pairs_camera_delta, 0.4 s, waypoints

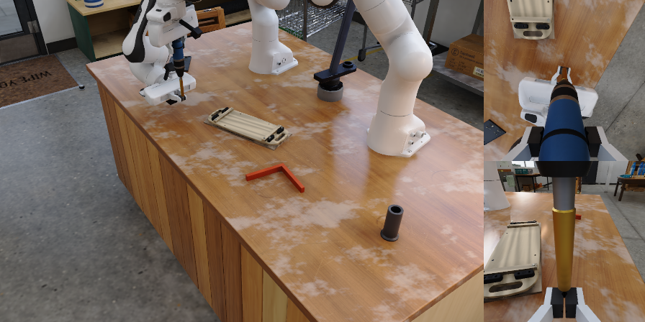R -217 -227 1663, 68 54 -50, -73 42 -54, 2. L -216 -378 1542, 4 81 59, -57 50 -65, 37. Camera 917, -2 -80 -60

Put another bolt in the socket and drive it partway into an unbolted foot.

R: position x=+0 y=+0 z=+0 grip=+14 | L: position x=+0 y=-1 z=+0 rotation rx=-0.1 ry=-0.2 rz=+0.0 grip=-37
